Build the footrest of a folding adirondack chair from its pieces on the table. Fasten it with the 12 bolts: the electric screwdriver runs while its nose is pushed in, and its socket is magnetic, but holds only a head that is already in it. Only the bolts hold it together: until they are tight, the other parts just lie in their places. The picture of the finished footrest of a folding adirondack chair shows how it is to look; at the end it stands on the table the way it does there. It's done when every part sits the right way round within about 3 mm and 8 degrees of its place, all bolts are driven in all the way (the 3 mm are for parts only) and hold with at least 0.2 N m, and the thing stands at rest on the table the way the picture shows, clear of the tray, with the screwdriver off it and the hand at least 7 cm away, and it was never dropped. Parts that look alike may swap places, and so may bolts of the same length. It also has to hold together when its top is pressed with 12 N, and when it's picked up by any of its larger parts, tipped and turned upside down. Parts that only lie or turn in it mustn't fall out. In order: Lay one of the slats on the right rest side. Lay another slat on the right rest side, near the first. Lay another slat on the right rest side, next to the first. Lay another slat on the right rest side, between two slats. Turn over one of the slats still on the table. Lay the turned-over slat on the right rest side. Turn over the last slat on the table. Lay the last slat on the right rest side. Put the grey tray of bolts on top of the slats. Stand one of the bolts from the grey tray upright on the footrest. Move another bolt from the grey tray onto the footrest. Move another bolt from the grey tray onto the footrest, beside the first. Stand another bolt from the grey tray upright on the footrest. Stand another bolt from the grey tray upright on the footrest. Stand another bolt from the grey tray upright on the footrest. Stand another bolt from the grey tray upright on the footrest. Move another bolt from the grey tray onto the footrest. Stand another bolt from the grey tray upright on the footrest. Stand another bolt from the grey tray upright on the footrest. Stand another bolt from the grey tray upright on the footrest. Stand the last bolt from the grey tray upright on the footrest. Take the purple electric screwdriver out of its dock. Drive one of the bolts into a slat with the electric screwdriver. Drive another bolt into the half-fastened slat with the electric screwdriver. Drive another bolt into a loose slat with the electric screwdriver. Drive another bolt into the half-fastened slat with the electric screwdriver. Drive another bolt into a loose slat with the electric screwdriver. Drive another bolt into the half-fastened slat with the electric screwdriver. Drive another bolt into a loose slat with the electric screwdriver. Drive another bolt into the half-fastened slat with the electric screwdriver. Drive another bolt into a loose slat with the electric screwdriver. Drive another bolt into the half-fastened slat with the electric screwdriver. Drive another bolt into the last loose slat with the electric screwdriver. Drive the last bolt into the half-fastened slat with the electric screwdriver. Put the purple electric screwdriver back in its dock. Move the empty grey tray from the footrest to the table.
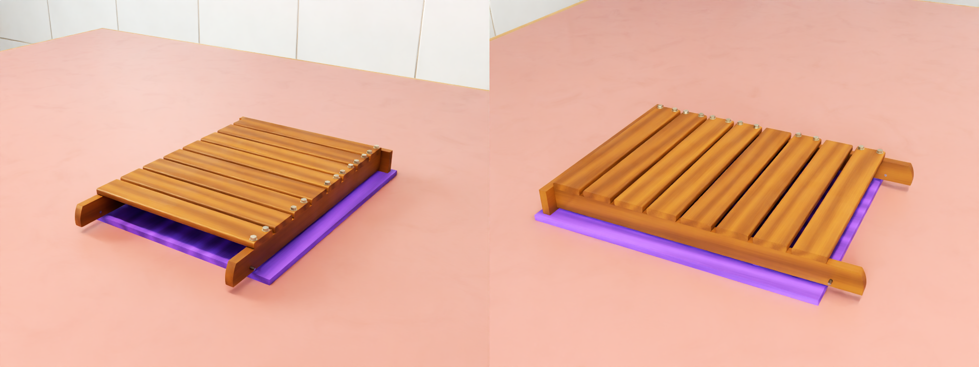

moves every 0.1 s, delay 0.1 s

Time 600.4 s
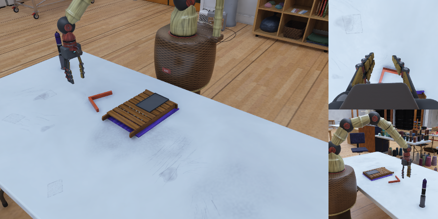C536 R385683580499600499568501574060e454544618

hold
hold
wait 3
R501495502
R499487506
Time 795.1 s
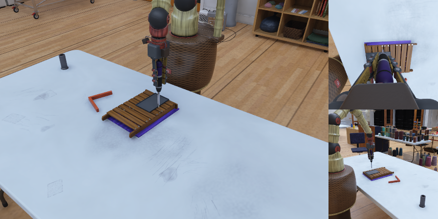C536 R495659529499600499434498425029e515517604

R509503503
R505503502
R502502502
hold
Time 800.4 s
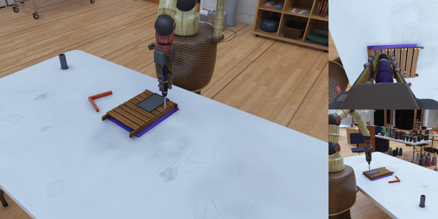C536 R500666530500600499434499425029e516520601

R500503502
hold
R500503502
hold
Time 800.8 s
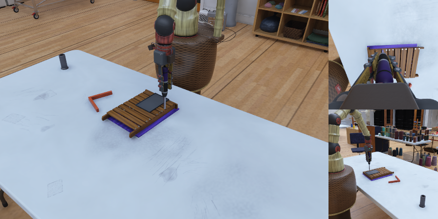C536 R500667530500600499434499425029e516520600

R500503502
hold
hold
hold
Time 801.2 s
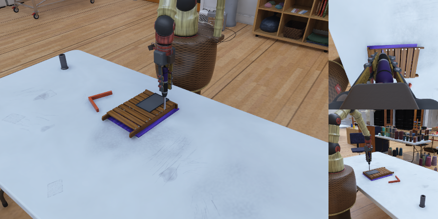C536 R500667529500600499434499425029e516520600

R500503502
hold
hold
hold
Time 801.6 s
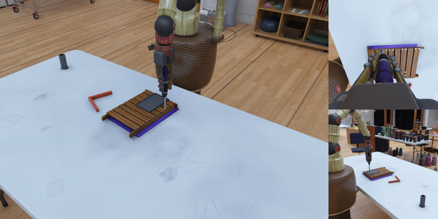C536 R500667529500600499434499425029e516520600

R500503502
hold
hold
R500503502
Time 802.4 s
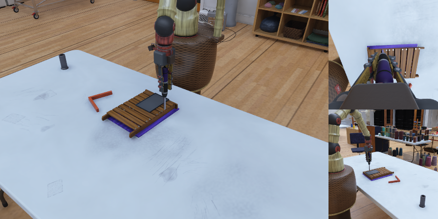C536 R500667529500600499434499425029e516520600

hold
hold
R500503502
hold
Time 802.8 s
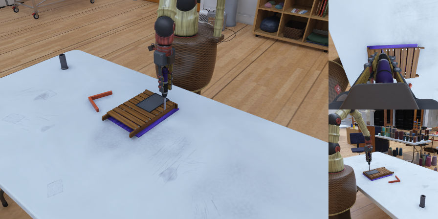C536 R500668529500600499434499425029e516520600

hold
R500503502
hold
hold
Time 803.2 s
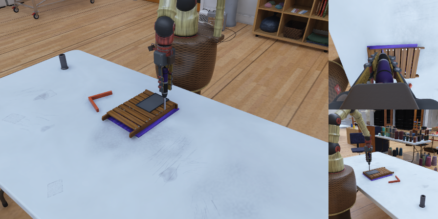C536 R500668529500600499434499425029e516520600

R500503502
hold
hold
R500503502
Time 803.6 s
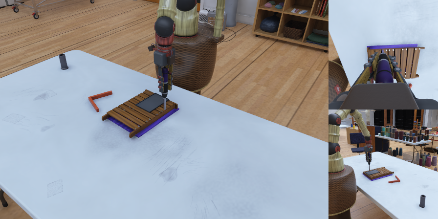C536 R500668529500600499434499425029e516520600

hold
hold
hold
hold
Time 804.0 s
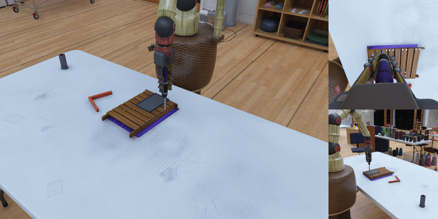C536 R500668530500600499435499424029e516520600

hold
hold
hold
hold
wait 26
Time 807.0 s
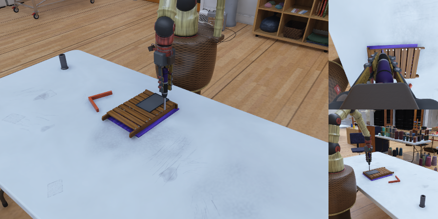C536 R500668529500600499434499425029e516520600

hold
hold
hold
hold
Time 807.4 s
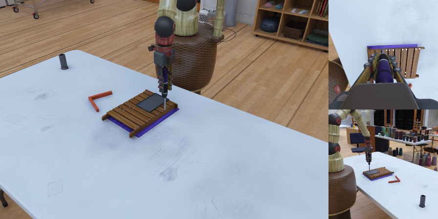C536 R500668529500600499434499425029e516520600

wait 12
R500501502
R500498502
R500495502
R500492502
R500490502
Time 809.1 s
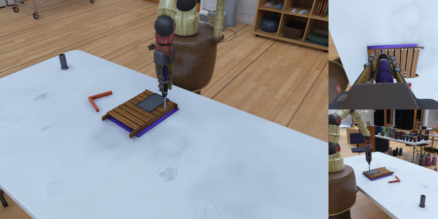C536 R500667530500600499434499425029e516520601

R500487502
R497490502
R489494502
R478496502
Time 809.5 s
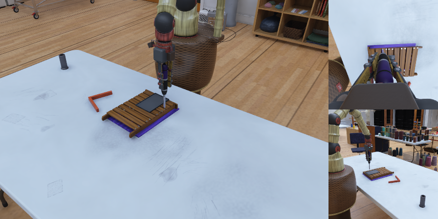C536 R498663530500600499434499425029e516518603

R468496502
R461495502
R457495502
R456495501
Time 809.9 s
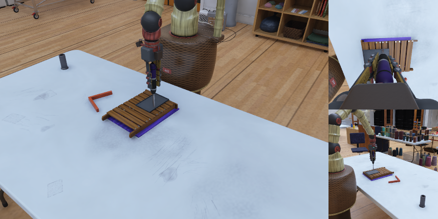C536 R482663530500600499434499425029e508519602

R457496501
R461498501
R469499501
R478500501
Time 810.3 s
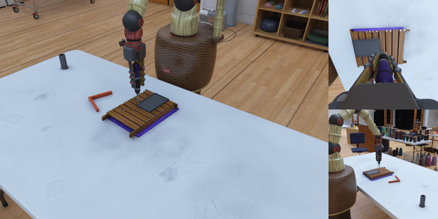C536 R465663530500600499434500425029e500522601

R487501501
R493502502
hold
hold
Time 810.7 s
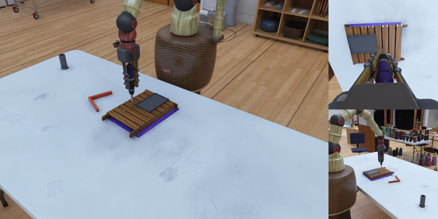C536 R461664530500600499434499425029e498523601

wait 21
R500499501
R501500501
R501501502
R501501502499500500500
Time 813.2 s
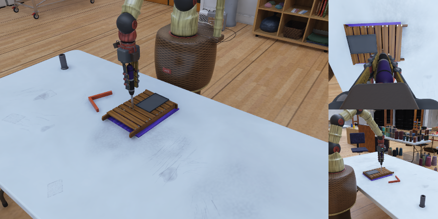C536 R462665530500600499434499425029e498524600

R501501502
R500501502
R500501502
R501502502
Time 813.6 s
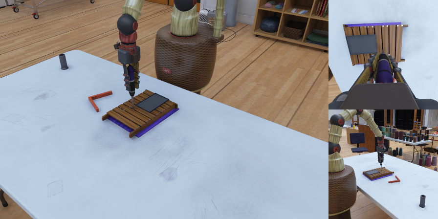C536 R462667530500600498434498425029e498524600

R501503502
R501505503
hold
hold
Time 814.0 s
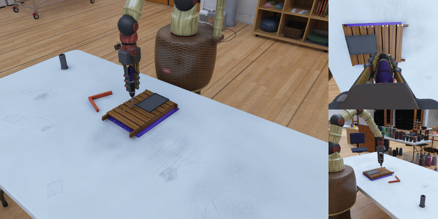C536 R462668530499600498434498425029e498525600

hold
hold
hold
hold
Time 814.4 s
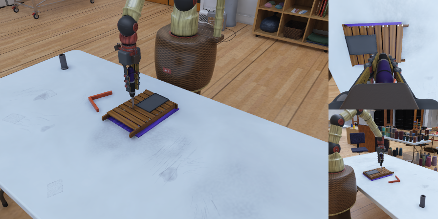C536 R462668530500600498434498425029e498525600

hold
hold
hold
hold
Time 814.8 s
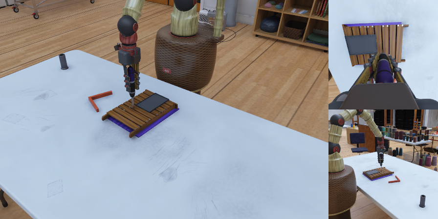C536 R462668530500600498434498425029e498525600

hold
R501500502
R500495501
R500489501
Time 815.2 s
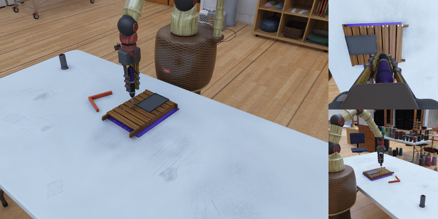C536 R462667530500600498434498425029e498524600

R499483502
R502480502
R509482503
R519487503
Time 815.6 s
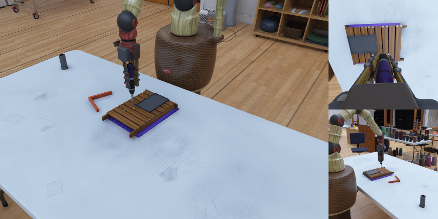C536 R463661530500600498434498425029e500521603

R530492502
R540496503
R543497504
R544497505
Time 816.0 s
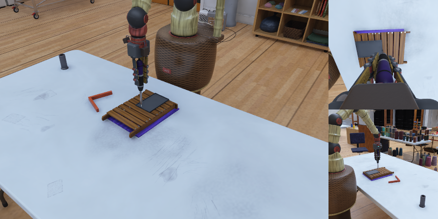C536 R475659531499600498434498425029e506518604

R545497504
R542497503
R535499503
R526501502
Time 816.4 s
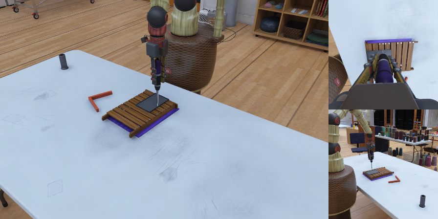C536 R496659532499600498434498425029e517515606

R517503503
R509504503
R504503502500500499500
R501502502
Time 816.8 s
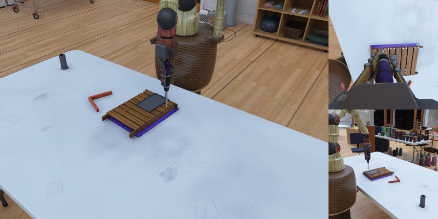C536 R502661532500600498434498425029e518516606

hold
hold
hold
hold
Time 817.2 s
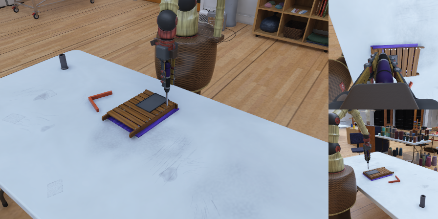C536 R503662532500600498434499425029e518516605

R500497501
hold
hold
hold
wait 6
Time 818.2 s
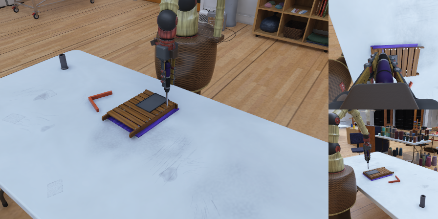C536 R503662532500600498434499425029e518516605

hold
hold
hold
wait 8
R498498502
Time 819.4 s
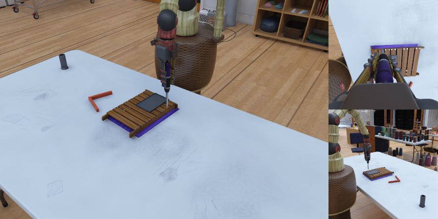C536 R503662532500600498434499425029e518516605

hold
R498499502
R499499502
R500499502
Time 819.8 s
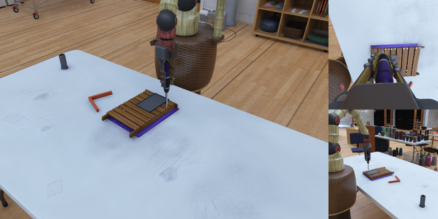C536 R502663533500600498434499425029e518516605

R501499501
R500500501
hold
hold
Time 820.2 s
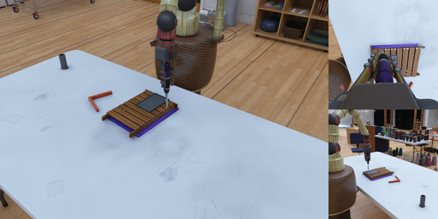C536 R502664533500600498434499425029e518517604

R500498501
hold
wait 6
R500500502
R500502502
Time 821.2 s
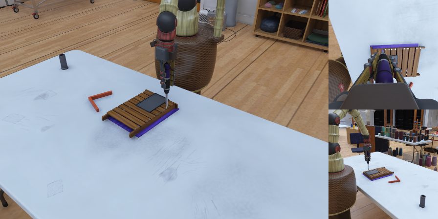C536 R502664533500600498434499425029e518517604

R500504501
R500504501
R500504501
R500504502
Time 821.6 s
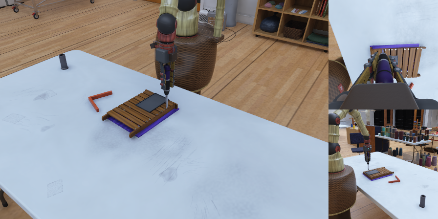C536 R502666532500600499434499425029e518518603

R500503502
hold
R500503502
hold
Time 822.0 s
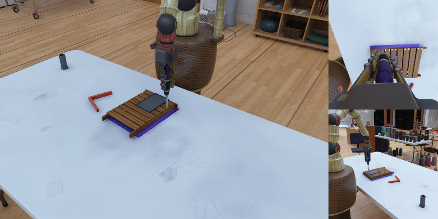C536 R502666532500600499434499425029e517519602

R500503502
hold
hold
R500503502
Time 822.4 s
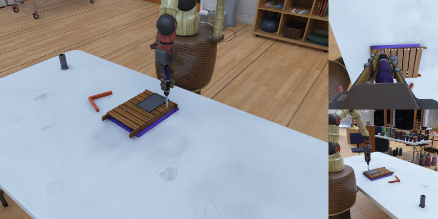C536 R502667532500600499434499425029e517519602

hold
hold
hold
R500503502
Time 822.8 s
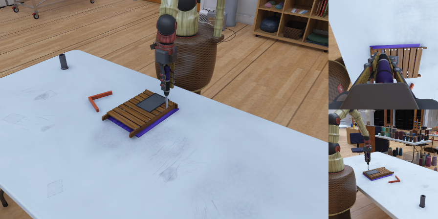C536 R502667532500600499434499425029e517519602

hold
hold
R500503502
hold
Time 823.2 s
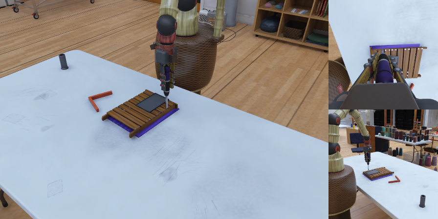C536 R502667532500600499434499425029e517519602

hold
R500503502
hold
hold
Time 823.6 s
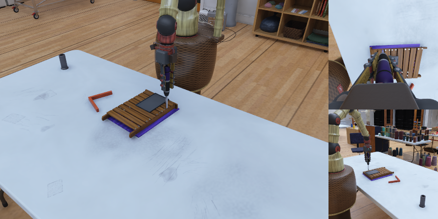C536 R502667532500600499434499425029e517519602

R500503502
hold
R500503502
hold
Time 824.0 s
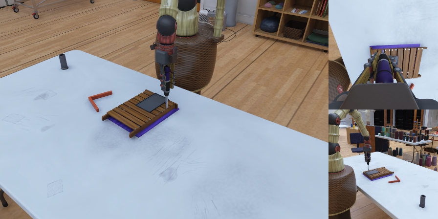C536 R502667532500600499434499425029e517519602

R500503502
hold
hold
R500503502
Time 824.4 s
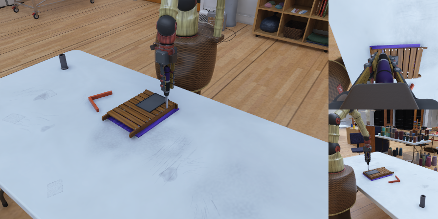C536 R502668532500600499434499425029e517519601

hold
R500503502
hold
R500503502
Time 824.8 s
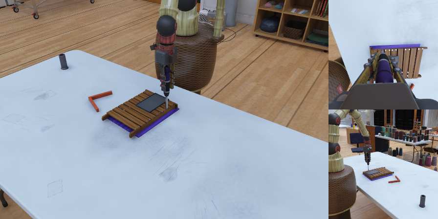C536 R502668532500600499434499425029e517519601

hold
R500503502
hold
R500503502
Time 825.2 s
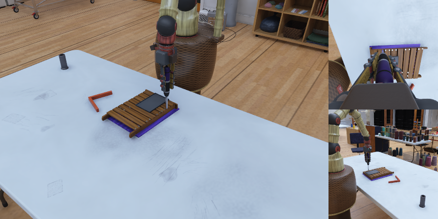C536 R502668532500600499434499425029e517519601

hold
hold
hold
hold
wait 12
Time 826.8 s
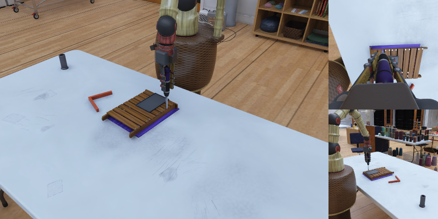C536 R502668532500600499434499425029e517519601

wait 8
R500502502
R500499502
R501495502
R501491502
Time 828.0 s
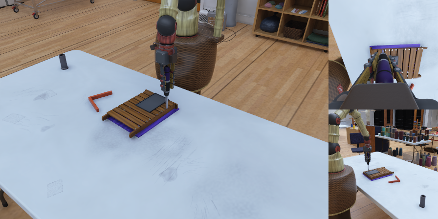C536 R502667532500600499434499425029e517519602

R501490503
R500488502
R497491503
R487494501
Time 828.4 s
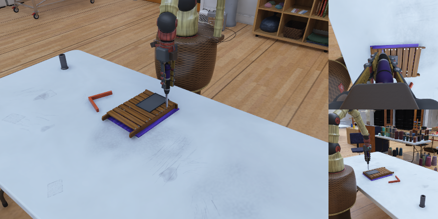C536 R502664533500600498434499425029e518517604

R476496501
R464497502
R455497503
R451495502
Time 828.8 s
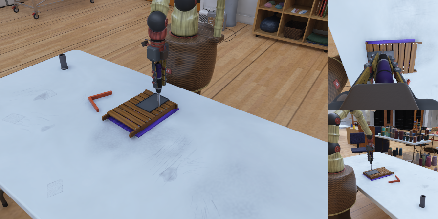C536 R490664533501600498434499425029e513518604

R451495502
R452496504
R454497504
R461498502
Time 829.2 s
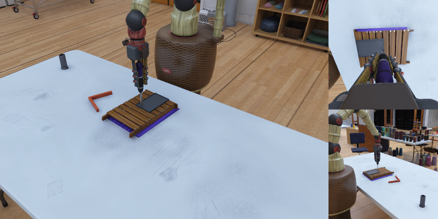C536 R469663534501600498434499425029e503520604

R471500502
R482501502
R490501503
hold
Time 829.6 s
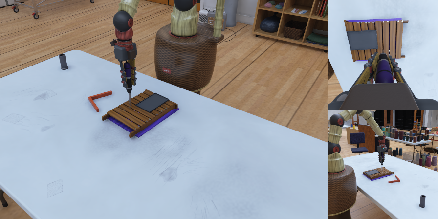C536 R457664534500600498434499425029e497522603

hold
hold
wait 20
R500498501
R500500502
